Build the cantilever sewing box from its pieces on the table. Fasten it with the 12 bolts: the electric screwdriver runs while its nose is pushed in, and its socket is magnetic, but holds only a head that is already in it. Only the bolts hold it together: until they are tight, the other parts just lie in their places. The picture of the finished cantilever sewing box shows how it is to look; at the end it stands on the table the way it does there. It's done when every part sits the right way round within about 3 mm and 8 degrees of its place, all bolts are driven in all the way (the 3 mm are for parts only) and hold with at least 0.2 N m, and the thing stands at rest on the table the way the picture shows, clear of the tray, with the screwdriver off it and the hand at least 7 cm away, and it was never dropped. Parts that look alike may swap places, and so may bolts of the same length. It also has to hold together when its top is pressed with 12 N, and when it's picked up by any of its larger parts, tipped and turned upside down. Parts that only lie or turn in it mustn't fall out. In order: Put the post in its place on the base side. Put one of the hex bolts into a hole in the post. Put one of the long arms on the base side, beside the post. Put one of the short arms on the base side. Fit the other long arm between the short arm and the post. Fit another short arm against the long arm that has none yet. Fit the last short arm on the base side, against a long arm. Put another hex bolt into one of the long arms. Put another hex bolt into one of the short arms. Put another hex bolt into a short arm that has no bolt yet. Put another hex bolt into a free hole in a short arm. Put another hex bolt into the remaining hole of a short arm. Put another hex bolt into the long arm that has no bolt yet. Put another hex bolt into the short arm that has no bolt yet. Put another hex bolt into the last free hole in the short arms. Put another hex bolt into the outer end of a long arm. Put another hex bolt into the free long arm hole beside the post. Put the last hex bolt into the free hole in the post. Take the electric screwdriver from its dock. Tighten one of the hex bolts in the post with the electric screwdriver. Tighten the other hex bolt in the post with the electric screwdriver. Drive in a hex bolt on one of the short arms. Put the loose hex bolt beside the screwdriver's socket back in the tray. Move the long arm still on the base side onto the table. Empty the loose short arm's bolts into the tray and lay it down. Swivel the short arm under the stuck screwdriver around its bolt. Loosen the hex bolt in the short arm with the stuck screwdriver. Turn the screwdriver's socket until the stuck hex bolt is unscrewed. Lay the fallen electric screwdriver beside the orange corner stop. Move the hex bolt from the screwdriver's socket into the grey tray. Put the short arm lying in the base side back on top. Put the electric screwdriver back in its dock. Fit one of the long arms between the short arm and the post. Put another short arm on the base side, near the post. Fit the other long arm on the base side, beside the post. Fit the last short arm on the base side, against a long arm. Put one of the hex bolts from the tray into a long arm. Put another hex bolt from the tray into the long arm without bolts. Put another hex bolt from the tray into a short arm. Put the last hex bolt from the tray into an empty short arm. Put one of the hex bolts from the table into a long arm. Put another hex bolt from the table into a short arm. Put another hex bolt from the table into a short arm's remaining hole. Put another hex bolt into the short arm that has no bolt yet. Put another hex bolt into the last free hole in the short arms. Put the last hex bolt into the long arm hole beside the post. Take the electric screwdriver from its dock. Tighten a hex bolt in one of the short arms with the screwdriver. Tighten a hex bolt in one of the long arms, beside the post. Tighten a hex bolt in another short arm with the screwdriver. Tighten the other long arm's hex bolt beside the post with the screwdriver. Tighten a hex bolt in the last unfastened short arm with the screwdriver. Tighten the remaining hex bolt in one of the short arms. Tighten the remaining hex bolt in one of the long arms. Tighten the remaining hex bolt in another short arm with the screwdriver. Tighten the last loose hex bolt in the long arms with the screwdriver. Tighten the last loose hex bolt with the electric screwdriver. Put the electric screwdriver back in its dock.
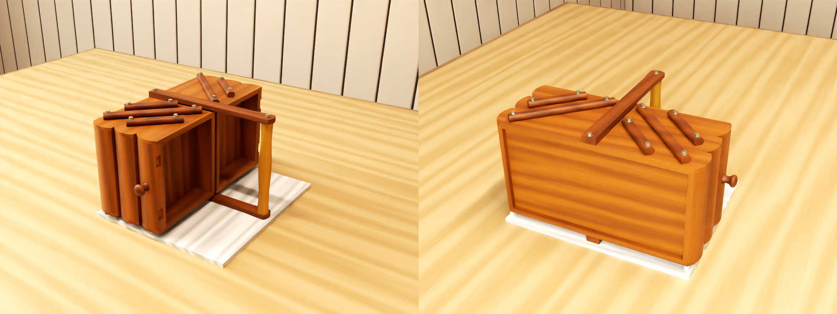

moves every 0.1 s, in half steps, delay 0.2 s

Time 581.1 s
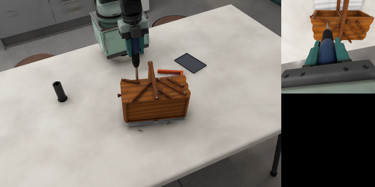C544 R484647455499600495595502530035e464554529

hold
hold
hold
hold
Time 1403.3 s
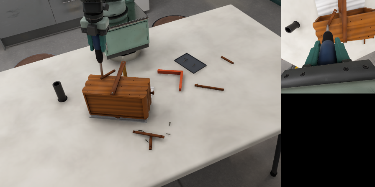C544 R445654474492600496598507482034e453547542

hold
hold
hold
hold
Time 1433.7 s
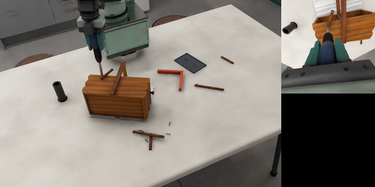C544 R444654476498600493599501487034e451547545

R501518501500482500500
R501518501501486499500
R501518501500492500500
hold
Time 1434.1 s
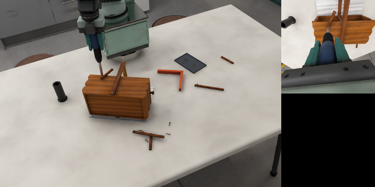C544 R444654476499600493600501501034e451547545

hold
hold
hold
R501518501501496499500
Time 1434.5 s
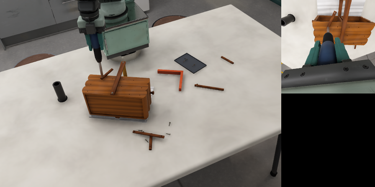C544 R444654476499600493600501503034e451547545

R501518501503488500500
R501518501501482501500
R500518503500480500500
R501518501501482501500
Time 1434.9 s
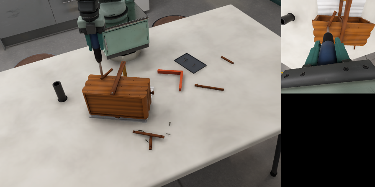C544 R444654476499600493600502509034e451547545

R501518501501482501500
R500518500503488500500
hold
hold
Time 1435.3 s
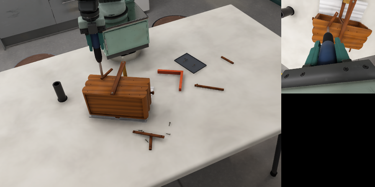C544 R444654476499600493597503523034e451547545

R500518503
hold
hold
hold
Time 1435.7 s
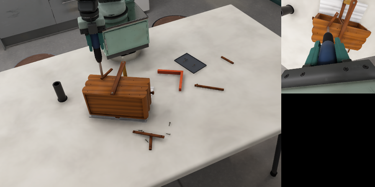C544 R444654476499600493597502523034e450547545

hold
hold
hold
hold
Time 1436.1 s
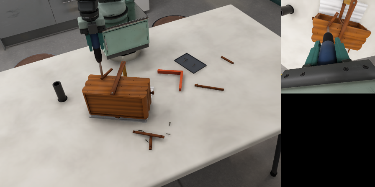C544 R444654476499600493597502523034e450547545

hold
hold
hold
hold
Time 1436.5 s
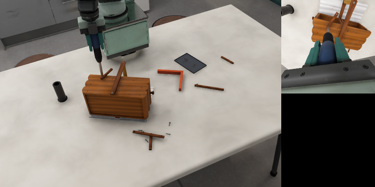C544 R444654476499600493597502523034e450547545

hold
hold
hold
hold
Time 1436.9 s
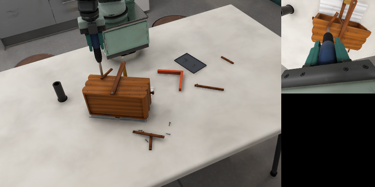C544 R444654476499600493597503523034e450547545

hold
hold
hold
hold
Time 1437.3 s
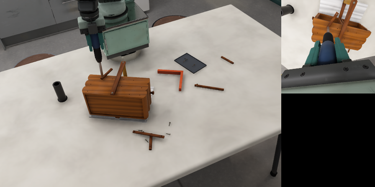C544 R444654476499600493597502523034e450547545

hold
hold
hold
R501518501500498500500
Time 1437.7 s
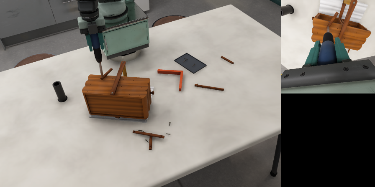C544 R444654476499600493597502523034e450547545

hold
hold
hold
hold
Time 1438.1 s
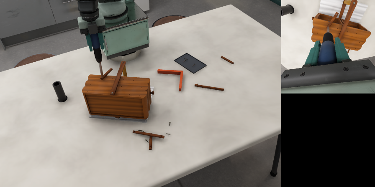C544 R444654476499600493597503524034e451547545

hold
R501518501501514499500
R500518503502556493500
R500518503502580490500
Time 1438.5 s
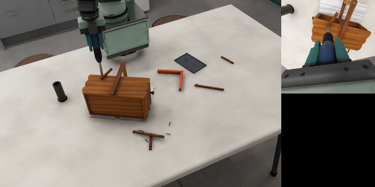C544 R444654476499600493598502520034e451547545

R500518503503554492500
hold
R501518501502504496500
hold
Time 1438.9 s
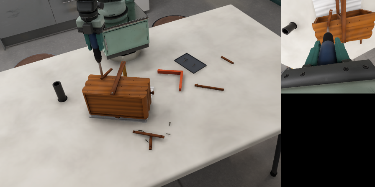C544 R443654476500600493599498483034e451547545

R501518501502500496500
hold
hold
R501518501
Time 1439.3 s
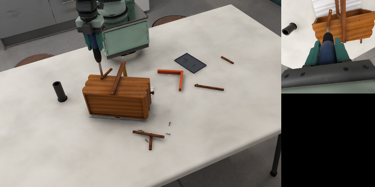C544 R443654476501600493598498482034e451547545

R500518503503500494500
hold
hold
hold
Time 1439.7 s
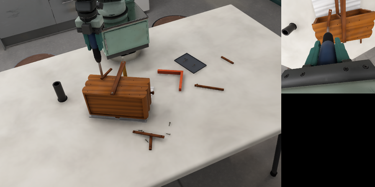C544 R443654476502600493598497482034e451547545

hold
hold
hold
hold
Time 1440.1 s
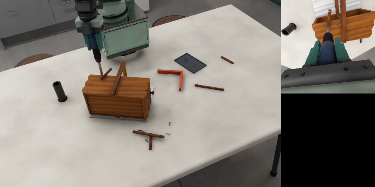C544 R443654476502600493598497482034e451547545

hold
hold
hold
hold
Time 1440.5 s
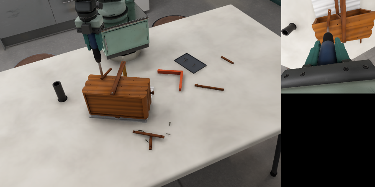C544 R443654476502600493598497482034e451547545

hold
hold
hold
hold
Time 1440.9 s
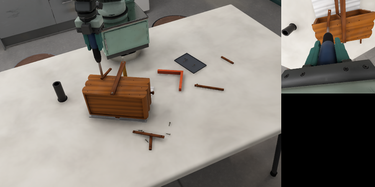C544 R443654476502600493598497482034e451547545

hold
R501518501
hold
R499518501504500496500
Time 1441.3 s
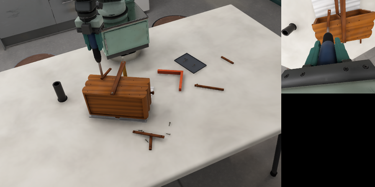C544 R443654476502600493598497482034e450547545

hold
R500518503504500496500
hold
R501518501504500496500
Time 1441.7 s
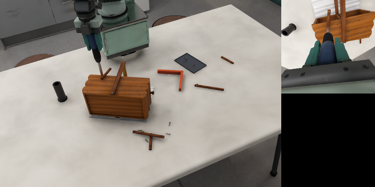C544 R442654476503600494598495482034e450547544

R500518500
R499518501504498496500
R499518501504498496500
R500518500504500496500
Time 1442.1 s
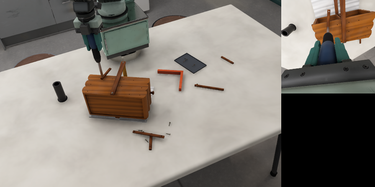C544 R442654476504600494598495483034e450547544

hold
R500518500504500496500
hold
R500518500506500497500
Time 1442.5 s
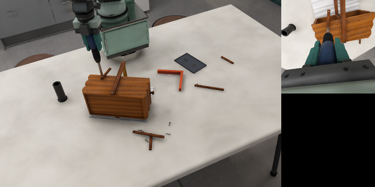C544 R442654475505600495598494483034e450547543

hold
R500518503504500496500
hold
hold
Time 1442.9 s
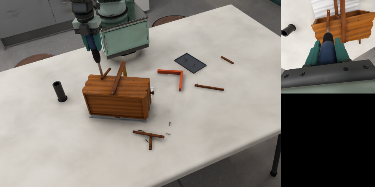C544 R441654475505600495598494483034e450547543

hold
hold
hold
hold
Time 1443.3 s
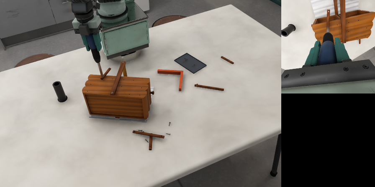C544 R441654475506600495598494483034e450547543

hold
hold
hold
hold
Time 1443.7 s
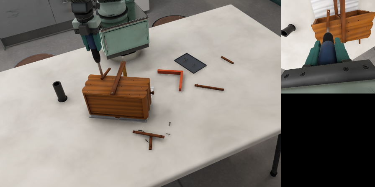C544 R441654475506600495598493483034e450547543

hold
hold
hold
hold
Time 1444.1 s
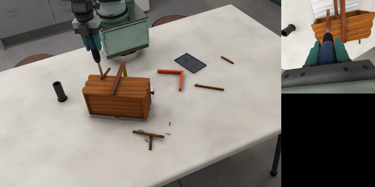C544 R441654475506600495598493483034e450547543

R500518500506500497500
hold
hold
hold
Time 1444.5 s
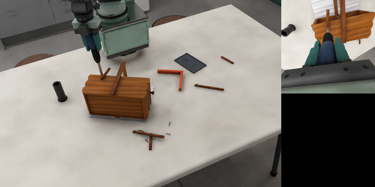C544 R441654475506600496598493483034e450547543

R500516500506500497500
hold
hold
hold
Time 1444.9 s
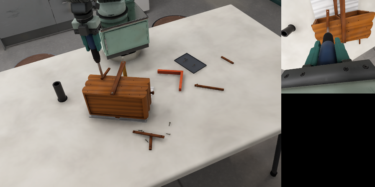C544 R441654475506600496598493482034e450547542

R500518500506500497500
hold
hold
hold
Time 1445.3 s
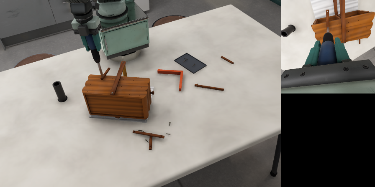C544 R441654475507600496598493482034e449547542

R500518500506500497500
hold
hold
hold
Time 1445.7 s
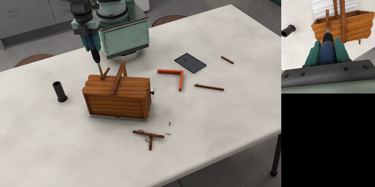C544 R441654475507600497598493482034e449548542

hold
hold
hold
hold
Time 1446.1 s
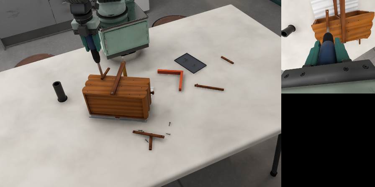C544 R441654475507600497598493482034e449548542

hold
hold
hold
hold
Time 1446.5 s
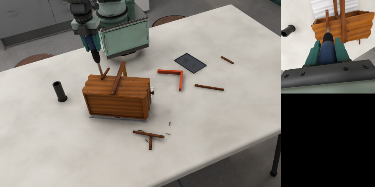C544 R441654475507600497598492482034e449548542

hold
hold
hold
hold
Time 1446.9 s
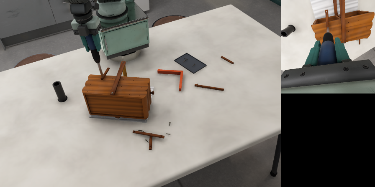C544 R441654475507600497598492482034e449548542

hold
hold
R501516501
R501516501507500499500
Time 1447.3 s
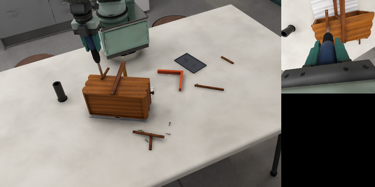C544 R441654475507600497598492482034e449548542

R500516500
hold
R501516501
R501516501
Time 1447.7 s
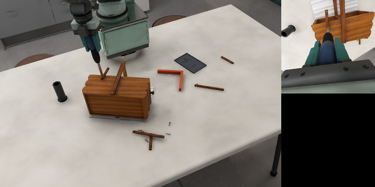C544 R441654475507600498598492482034e449548541

R501516499507498499500
hold
hold
hold
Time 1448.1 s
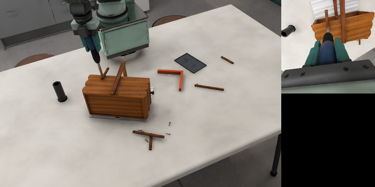C544 R441654474507600498598493483034e449548541

R500516500507500499500
hold
hold
hold
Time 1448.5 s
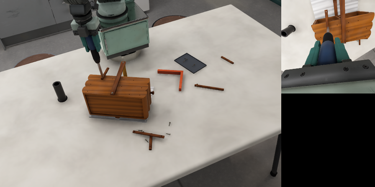C544 R441654474507600499598492483034e449548540

hold
hold
R500516500507500499500
hold
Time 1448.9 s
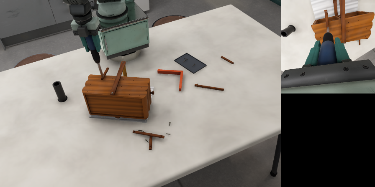C544 R441654474507600499598493483034e449548540

hold
hold
hold
hold
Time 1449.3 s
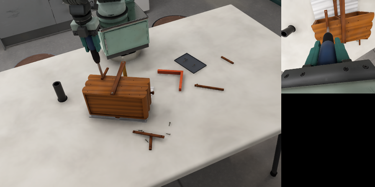C544 R441654474508600499598492483034e449548540

hold
hold
hold
hold
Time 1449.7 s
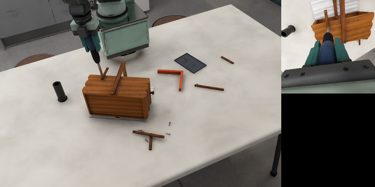C544 R441654474508600499598492483034e449548540

hold
hold
hold
hold
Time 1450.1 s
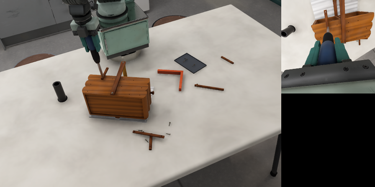C544 R441654474508600499598492483034e449548540

hold
hold
R501518501506500500500
hold
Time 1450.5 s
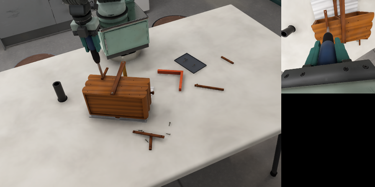C544 R441654474508600499598492483034e449548540

hold
R500518500
R501518499507500502500
hold
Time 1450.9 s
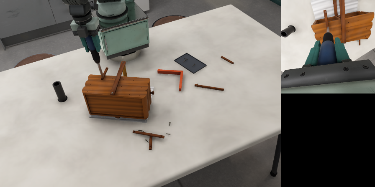C544 R441654474508600500598492483034e449548539

hold
hold
hold
R500518500507500502500
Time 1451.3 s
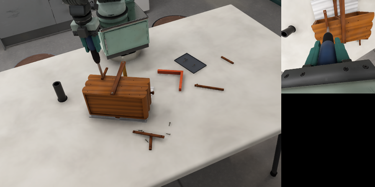C544 R441654474507600500598493482034e449548539

hold
hold
R500518500
R501518499507500502500
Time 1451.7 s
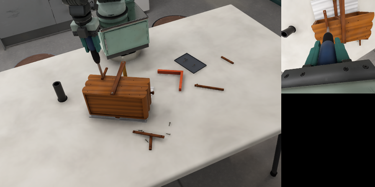C544 R441654473508600501598493482034e449549539

hold
hold
hold
hold
